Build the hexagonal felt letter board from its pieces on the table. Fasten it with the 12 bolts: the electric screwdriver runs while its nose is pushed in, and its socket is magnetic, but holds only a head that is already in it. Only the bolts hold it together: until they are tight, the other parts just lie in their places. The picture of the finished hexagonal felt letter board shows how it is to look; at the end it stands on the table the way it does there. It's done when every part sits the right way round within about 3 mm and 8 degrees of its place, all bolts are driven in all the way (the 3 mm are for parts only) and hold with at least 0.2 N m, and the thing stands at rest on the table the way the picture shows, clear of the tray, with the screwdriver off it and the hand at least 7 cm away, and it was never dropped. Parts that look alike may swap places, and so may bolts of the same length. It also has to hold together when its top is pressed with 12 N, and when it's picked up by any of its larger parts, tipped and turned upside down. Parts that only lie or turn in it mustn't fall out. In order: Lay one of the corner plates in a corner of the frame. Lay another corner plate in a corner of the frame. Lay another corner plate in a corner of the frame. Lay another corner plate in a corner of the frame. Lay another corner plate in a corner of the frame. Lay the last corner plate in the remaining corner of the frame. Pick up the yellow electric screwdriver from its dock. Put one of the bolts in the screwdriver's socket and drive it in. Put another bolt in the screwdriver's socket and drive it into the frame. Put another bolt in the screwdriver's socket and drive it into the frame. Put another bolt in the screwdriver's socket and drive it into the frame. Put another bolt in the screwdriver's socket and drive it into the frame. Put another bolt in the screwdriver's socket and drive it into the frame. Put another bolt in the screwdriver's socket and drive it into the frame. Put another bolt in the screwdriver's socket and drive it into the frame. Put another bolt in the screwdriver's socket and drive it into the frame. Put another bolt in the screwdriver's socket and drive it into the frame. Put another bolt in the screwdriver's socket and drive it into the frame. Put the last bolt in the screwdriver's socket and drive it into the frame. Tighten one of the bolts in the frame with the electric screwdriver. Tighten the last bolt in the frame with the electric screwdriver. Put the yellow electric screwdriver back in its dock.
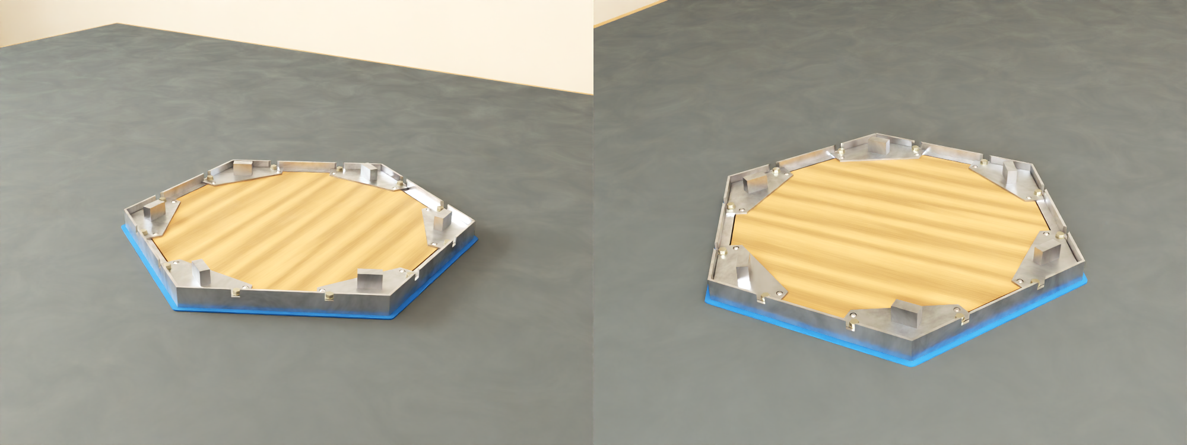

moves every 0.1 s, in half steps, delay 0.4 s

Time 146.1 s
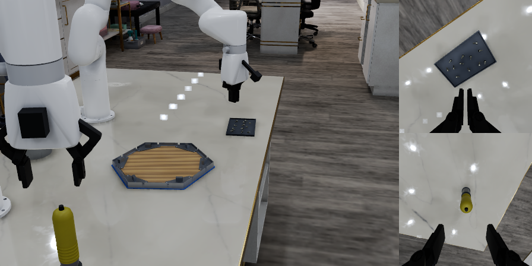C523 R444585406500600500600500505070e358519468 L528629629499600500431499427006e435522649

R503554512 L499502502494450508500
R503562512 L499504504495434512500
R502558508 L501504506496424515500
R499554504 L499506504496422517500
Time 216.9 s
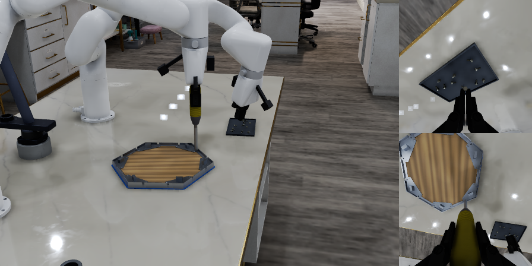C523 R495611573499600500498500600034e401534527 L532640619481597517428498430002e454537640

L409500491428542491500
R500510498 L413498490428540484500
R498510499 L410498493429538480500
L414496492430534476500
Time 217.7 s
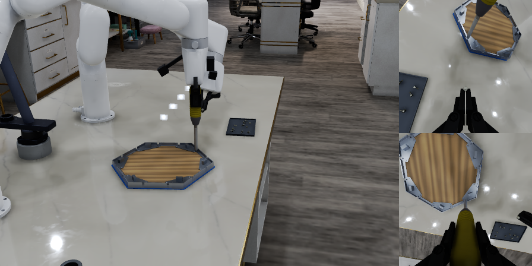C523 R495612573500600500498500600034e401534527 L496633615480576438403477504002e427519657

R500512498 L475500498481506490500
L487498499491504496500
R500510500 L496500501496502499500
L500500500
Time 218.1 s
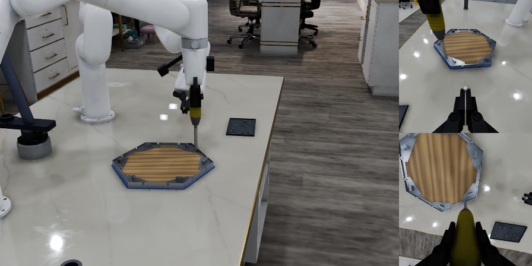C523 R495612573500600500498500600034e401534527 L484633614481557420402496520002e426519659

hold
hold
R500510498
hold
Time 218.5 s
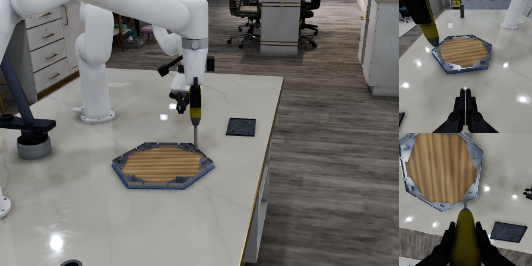C523 R495612573499600500498500600034e401534527 L482633614480552417403500523002e427519661

hold
hold
R498510500
R498508500
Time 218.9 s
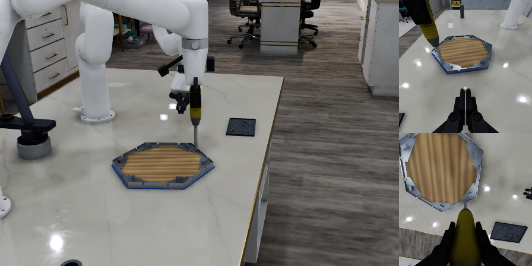C523 R495612573499600500498500600034e401534528 L482633614480552417403500523002e427519661

R500506500
R500500498
R500496500
R500496500
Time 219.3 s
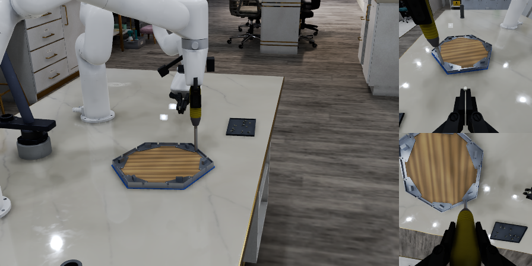C523 R495612573500600499498501600034e401534528 L482633614480552417403500523002e427519661

hold
hold
hold
hold
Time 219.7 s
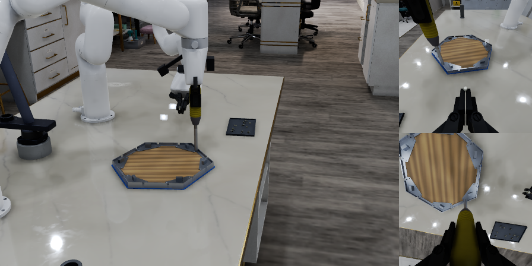C523 R495612573500600500498500600034e401534527 L482633614480552417403500523002e427519661

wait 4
R500498500500518500500
R500496498500558500500
R500496500500592500500e489504515
R500498500500608500500
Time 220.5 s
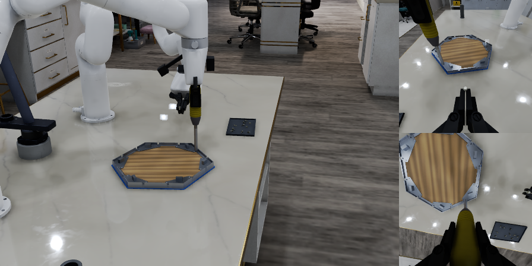C523 R495612573500600500498500600034e401534527 L482633614480552417403500523002e427519661

R500498500500608500500
R500498500500606500500
R500498500500606500500e490508519
R500498502500608498500
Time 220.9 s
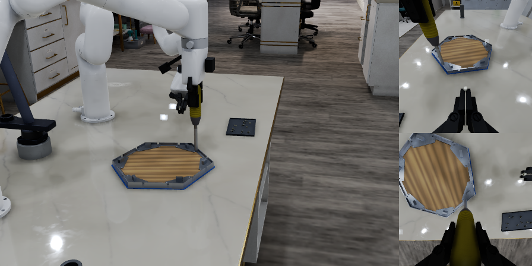C523 R495612573500600500536500593034e400534529 L482633614480552417403500523002e427519661

R499498502500608498500
R498498500500610500500
R500498500502606500500e490508517
R500498502500608500500
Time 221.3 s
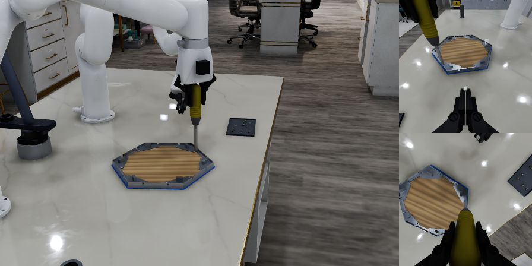C523 R496612573499600500592501539034e399535532 L482633614480552417403500523002e427519661

R499498504500606500500
R499498502500610498500
R498498500502610500500e488512519
R500498502502610500500
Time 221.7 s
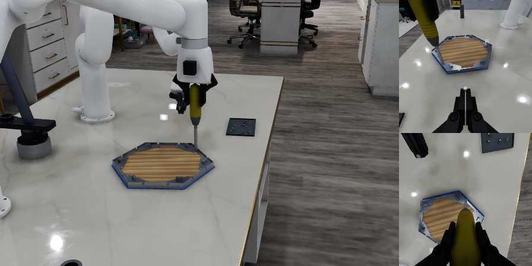C523 R496612572499600500592500461034e397537536 L482633614480552417403500523002e427519661

R500496502500608500500
R501496504500610500500
R500496500500608500500e492514518
R500496500500608500500
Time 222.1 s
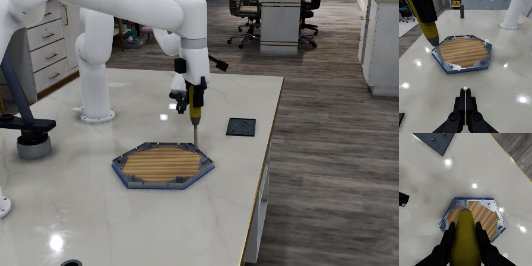C523 R496612572499600500527500404034e394540541 L482633614480552417403500523002e427519661

R500496502500608498500
R500496500500608500500e494518518
R502496500500610500500
R502496500500610500500
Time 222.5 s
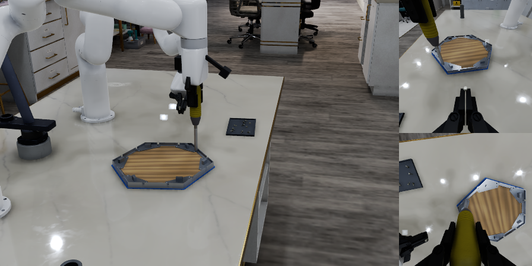C523 R496612572499600500458500409034e393542543 L482633614480552417403500523002e427519661

R500498502500606498500
R502498500500610500500e497520515
R502498500500594500500
R502502500500550500500
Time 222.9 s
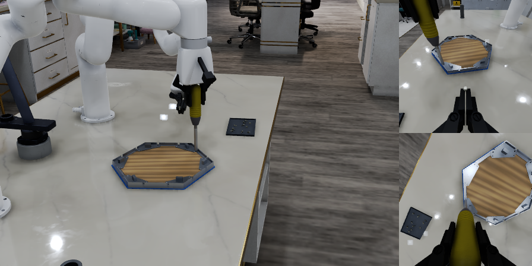C523 R495612572499600500403499478034e392547548 L482633614480552417403500523002e427519661

R500506500
R501516498
R500518498
R500504500
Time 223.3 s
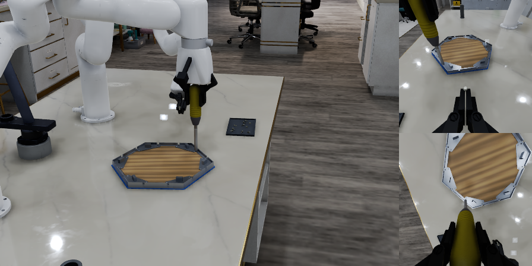C523 R495612573499600500411500546034e392550550 L482633614480552417403500523002e427519661

R500494500500500498500
R500496498
hold
hold
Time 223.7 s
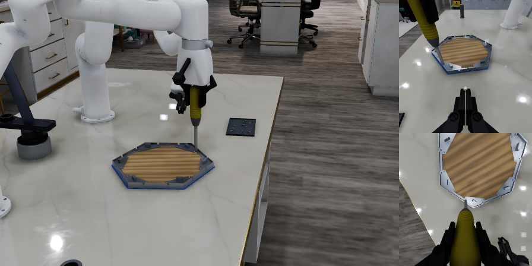C523 R495612573499600500412499548034e392550550 L482633614480552417403500523002e427519661

hold
hold
hold
hold
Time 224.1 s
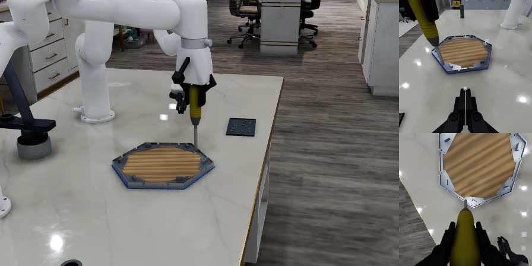C523 R495612573499600500412499548034e392550550 L482633614480552417403500523002e427519661

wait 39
R500496500
R500490500
R500486500500492498500
R502482500500478500500
R500484502500454500500
R499488502500428500500
R499488502500410500500e500488490
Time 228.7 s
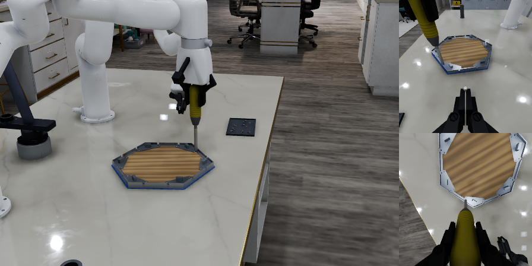C523 R495612572499600500412499548034e392549550 L482633614480552417403500523002e427519661

R500488498500398500500
R498490500500394500500
R500488500500392500500
R500488500500392500500e504484485
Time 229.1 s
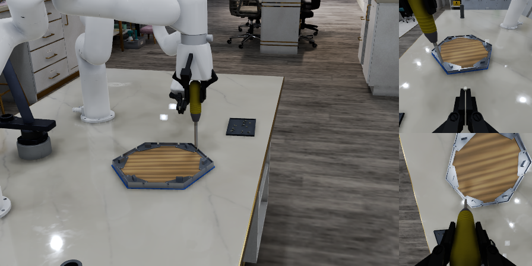C523 R495609573500600500401500517034e392547548 L482633614480552417403500523002e427519661

R500486502500390500500
R499486502500392500500
R500486500500392500500
R500488500502394500500e504486483
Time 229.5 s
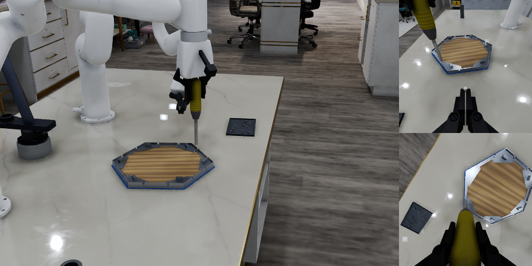C523 R496607572499600500417499444034e393543544 L482633614480552417403500523002e427519661

R500488500502392500500
R497486503500392500500
R493480504500392500500
R482476512500392500500e494482483
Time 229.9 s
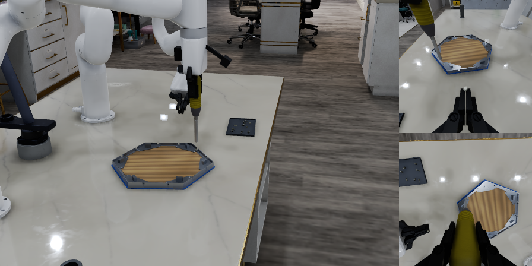C523 R496604572500600499494499400034e394539539 L482633614480552417403500523002e427519661

R475470516500390500500
R468468520500392500500
R466466521500392500500
R464470523500392500500e486482483 L499502494
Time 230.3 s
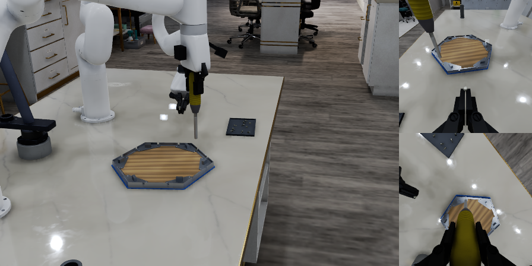C523 R495602573500600500559500420034e395536536 L482633614480552417403500523002e427519661

R464474523500392500500 L494502485
R466476521500392500500 L489502464
R471472517500394500500 L489500445
R470474520500394502500 L487502439
